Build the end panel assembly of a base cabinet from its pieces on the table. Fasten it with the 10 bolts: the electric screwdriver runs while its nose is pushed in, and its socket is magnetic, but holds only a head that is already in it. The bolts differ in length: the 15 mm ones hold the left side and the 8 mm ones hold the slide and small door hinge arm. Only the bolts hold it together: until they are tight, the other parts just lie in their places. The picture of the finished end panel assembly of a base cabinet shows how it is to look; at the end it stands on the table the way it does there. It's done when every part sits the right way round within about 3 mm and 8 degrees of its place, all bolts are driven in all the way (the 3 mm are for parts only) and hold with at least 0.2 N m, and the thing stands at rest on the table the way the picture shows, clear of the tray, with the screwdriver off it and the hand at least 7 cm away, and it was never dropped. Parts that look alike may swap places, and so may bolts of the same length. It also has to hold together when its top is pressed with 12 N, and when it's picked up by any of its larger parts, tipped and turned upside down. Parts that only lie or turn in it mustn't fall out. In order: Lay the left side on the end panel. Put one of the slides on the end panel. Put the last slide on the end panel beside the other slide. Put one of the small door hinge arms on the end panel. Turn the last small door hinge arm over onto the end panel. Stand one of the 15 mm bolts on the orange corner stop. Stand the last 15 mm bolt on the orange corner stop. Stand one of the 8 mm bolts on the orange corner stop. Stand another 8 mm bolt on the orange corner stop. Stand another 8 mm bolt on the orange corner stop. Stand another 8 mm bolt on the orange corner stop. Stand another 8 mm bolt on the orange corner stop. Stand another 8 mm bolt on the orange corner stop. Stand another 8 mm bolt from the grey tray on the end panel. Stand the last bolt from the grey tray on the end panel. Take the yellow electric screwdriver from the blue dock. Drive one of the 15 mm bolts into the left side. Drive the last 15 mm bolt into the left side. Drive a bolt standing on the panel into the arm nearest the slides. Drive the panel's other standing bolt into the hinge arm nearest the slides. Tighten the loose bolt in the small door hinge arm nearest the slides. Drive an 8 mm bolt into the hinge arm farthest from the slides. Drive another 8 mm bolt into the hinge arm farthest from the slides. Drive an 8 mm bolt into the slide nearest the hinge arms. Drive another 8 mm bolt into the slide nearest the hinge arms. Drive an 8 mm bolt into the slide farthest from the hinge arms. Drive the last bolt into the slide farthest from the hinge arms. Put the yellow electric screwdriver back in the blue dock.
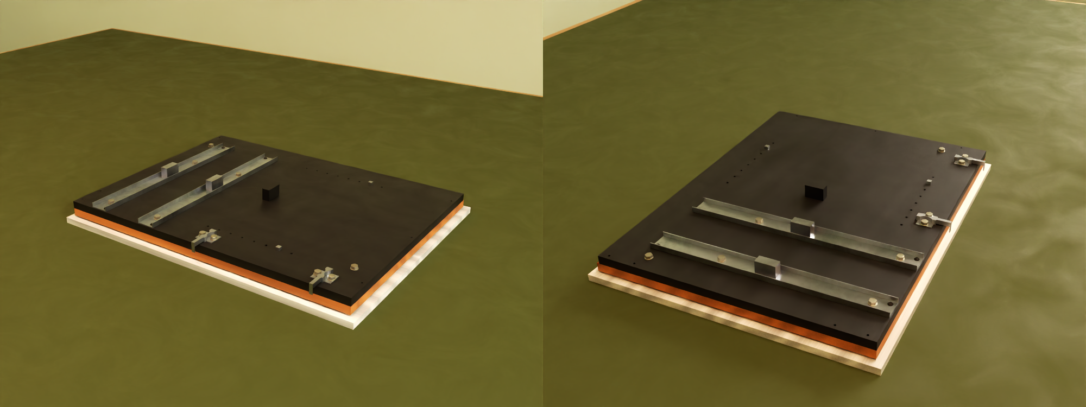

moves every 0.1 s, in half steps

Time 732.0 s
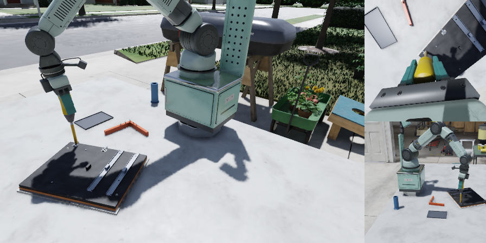C528 R404589428511599509561500421039e454477447

hold
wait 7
R500500500
R500502500
R500506500
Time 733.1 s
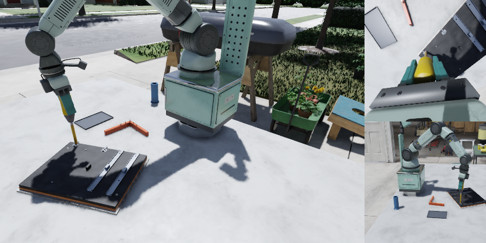C528 R404590428511599509561500421039e454477447

R500506500
R500506500
R500506500
R500506500
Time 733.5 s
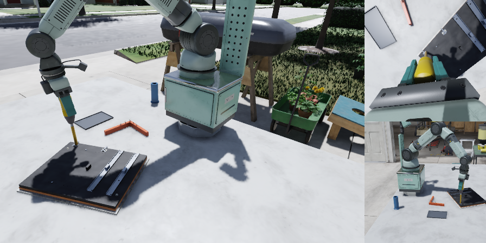C528 R404591428511599509561500421039e454478447

R500510500
hold
hold
hold
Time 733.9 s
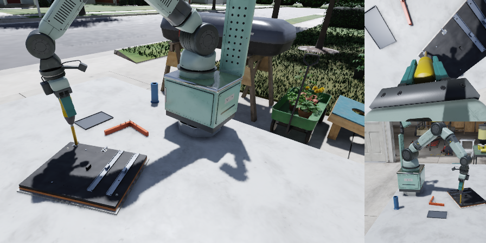C528 R404591428512599509561500421039e453479447

hold
hold
R500508500
hold
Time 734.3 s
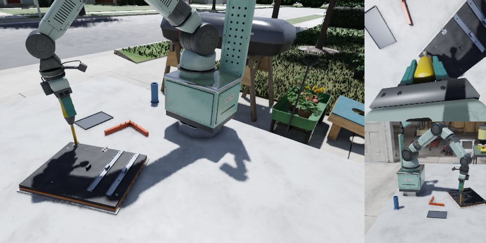C528 R404592428512599509561500421039e453479447

hold
hold
hold
hold
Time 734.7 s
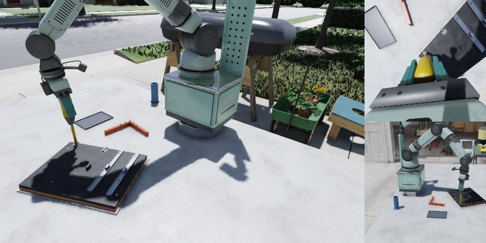C528 R404592428512599509561500421039e453479447

hold
hold
hold
hold
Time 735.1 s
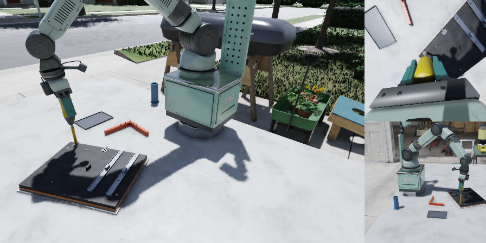C528 R404592428512599509561500421039e453479447

hold
R500508502
hold
hold
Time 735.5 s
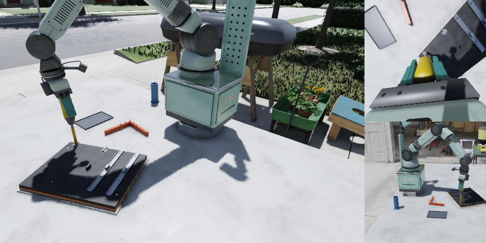C528 R404592428512599508561499421039e453479447

hold
hold
R500506500
hold
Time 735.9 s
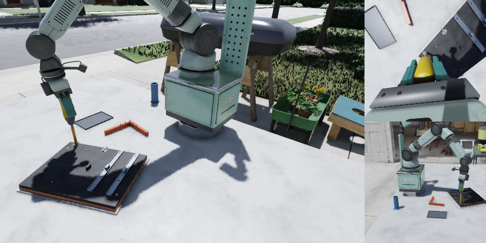C528 R404592428512599508561499421039e453479447

hold
hold
hold
hold
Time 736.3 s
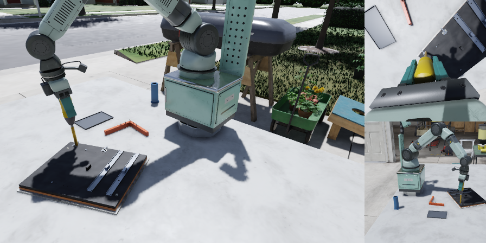C528 R404592428512599509561499421039e453479447

hold
R500506500
hold
hold
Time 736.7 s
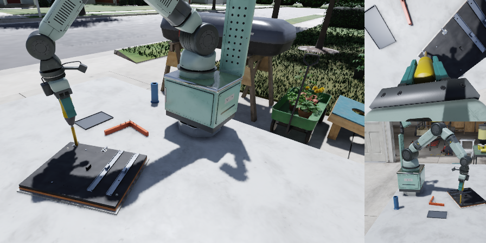C528 R404592428512599509562500421039e453479447

hold
hold
hold
R500508500
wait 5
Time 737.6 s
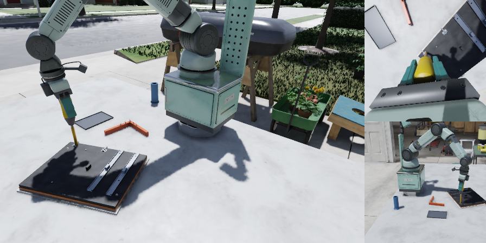C528 R404592428512599509561500421039e453479447

hold
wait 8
R502504500
R502500500
R502496500
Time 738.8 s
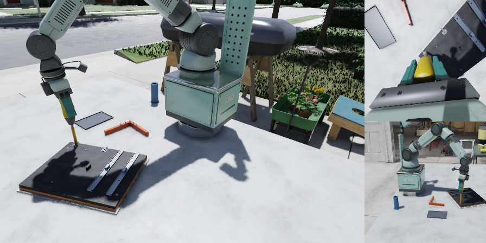C528 R404592428511599509561500421039e453479447

R502490502
R502478502
R508466508
R513464521
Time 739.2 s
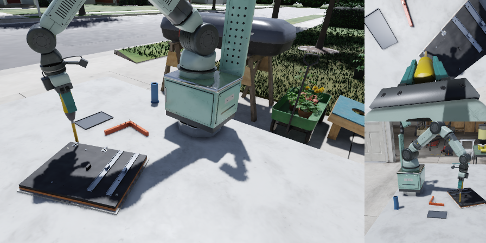C528 R406587429511599509561500421039e455476448

R524466537500502500500
R536468552500504500500
R547474566
R555486576500504500500
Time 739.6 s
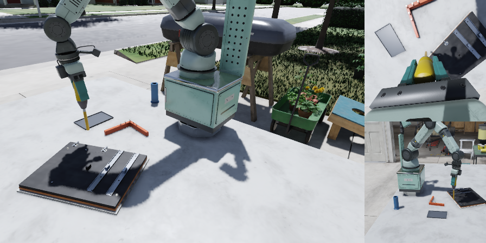C528 R414582441511599508560500420039e462467455

R559492581
R560496583502504498500
R559500581
R555508570500504500500
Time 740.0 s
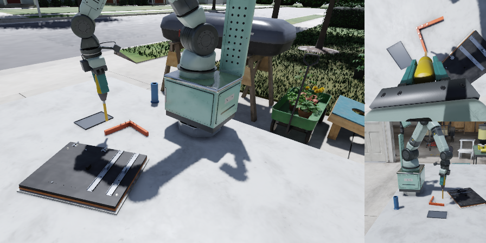C528 R427582459511599508558500418039e469459463

R547512560
R534514546
R522514535
R511510519
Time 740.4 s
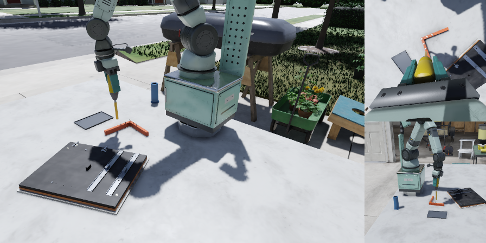C528 R434585468511599508557500418039e470457468

R504506506
hold
hold
R500498500500502500500
hold
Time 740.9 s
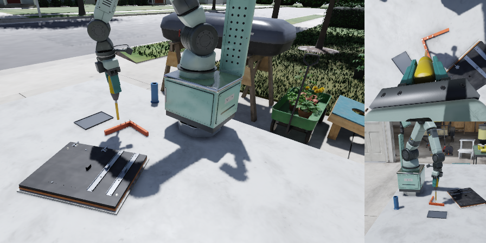C528 R434586468511599508556500417039e470458468

hold
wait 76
R502504500
R508514502
R512520505e486508505
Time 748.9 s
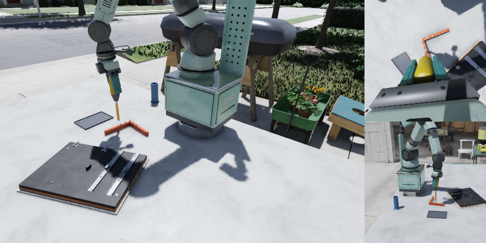C528 R435587468512599508556500417039e469458468

R510512504
R504504502
hold
hold
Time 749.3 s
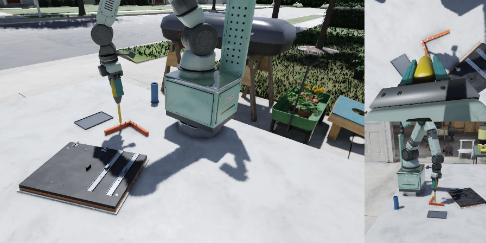C528 R436589469512599508556500417039e467459468

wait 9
R500500500
hold
R500500500
R500500500
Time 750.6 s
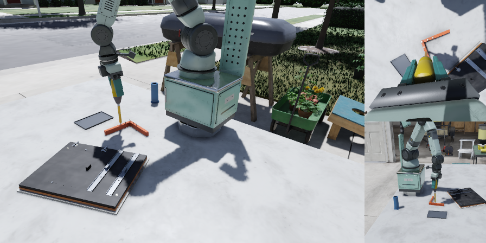C528 R436590469512599508556500417039e467459468

R500500500
R500500500
R500500500
R500500500
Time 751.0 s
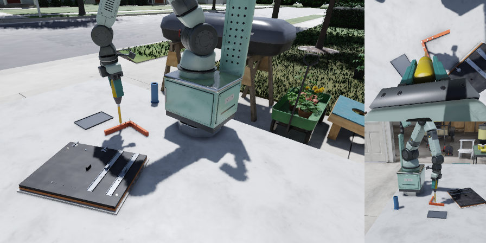C528 R436590469512599508556500417039e467459468

R500500500
R500500500
R500500500
R500500500
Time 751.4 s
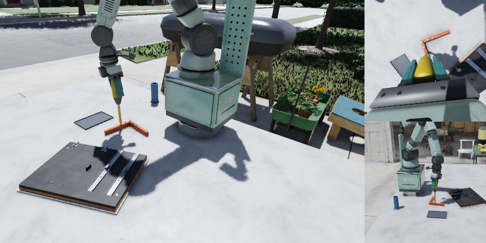C528 R436591469512599508556500417039e466460468

hold
R500498500
hold
hold
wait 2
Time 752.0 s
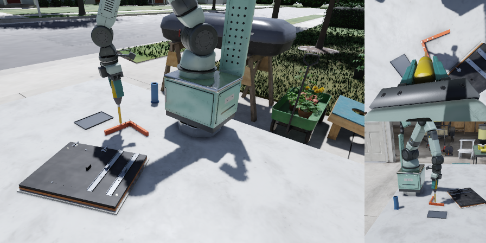C528 R436591469512599508556500417039e466460468

hold
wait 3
R500494500
R500490500
R500488500
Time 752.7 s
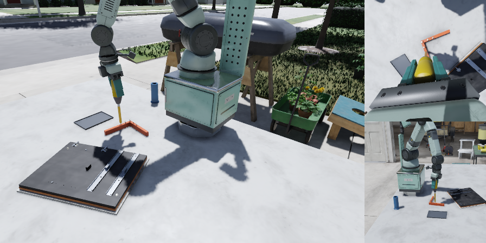C528 R436590469512599508556500417039e467459468

R498482498
R494472496
R488466489
R477464475
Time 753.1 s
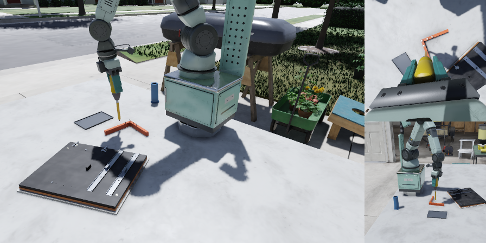C528 R435585468512599508556500417039e471457469

R466466456
R453472442
R445480434
R437486427
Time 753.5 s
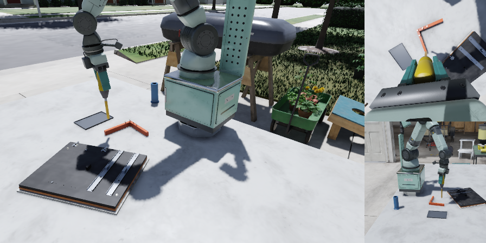C528 R425579456512599508556500417039e470458464

R433492425
R429500421
R431506421
R437512427
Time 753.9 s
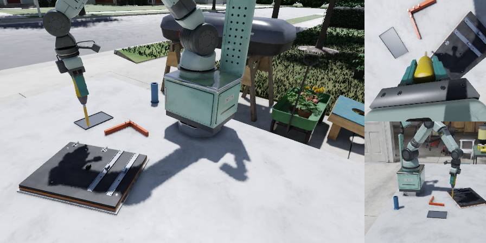C528 R411579440512599508556500417039e461467456

R447518438
R462524456
R477526473
R489526485
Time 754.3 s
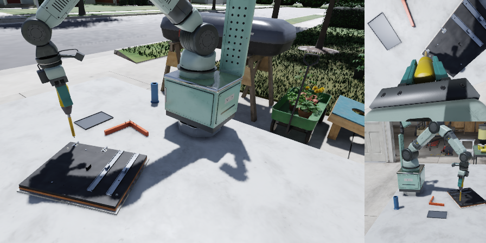C528 R402583430512599508556500417039e455475450

R496522494
R498514498
R500508500
hold
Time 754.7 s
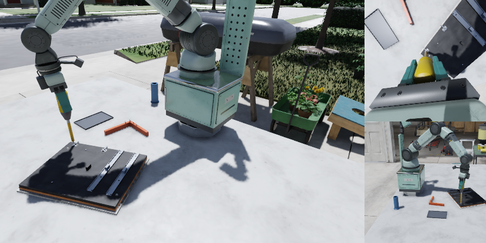C528 R401588429511599508556500417039e453478449

hold
hold
hold
hold
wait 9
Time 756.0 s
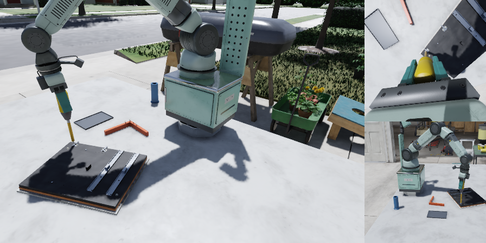C528 R401588429511599508556500417039e453478449

hold
hold
hold
hold
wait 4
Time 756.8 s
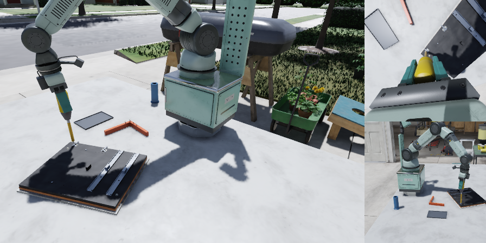C528 R401588429511599508556500417039e453478449

hold
hold
hold
hold
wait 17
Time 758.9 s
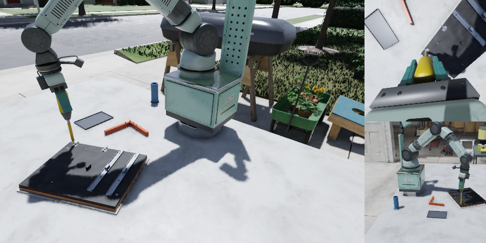C528 R401588429511599508556500417039e453478449

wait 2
R500500500
R498504498
R498506498
hold
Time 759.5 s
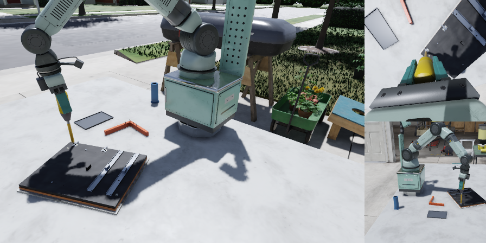C528 R401589428511599508556500417039e453478449

R500500500
hold
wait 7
R500500500
R500504500
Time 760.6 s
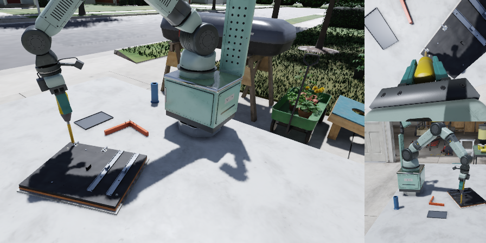C528 R401589428511599508556500417039e452479449

R500506500
R500506500
R500506500
R500506500
